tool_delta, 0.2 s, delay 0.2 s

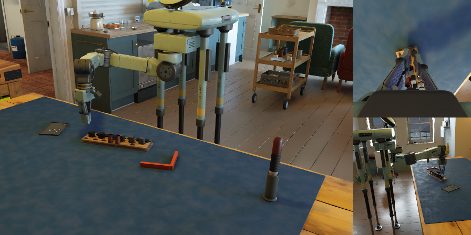R -402 612 1493, 0 100 -2, 45 2 89, 11. Base. Camera 707, 1 37 93, 100 -2 0

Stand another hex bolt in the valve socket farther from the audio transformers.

R554486502499500569500
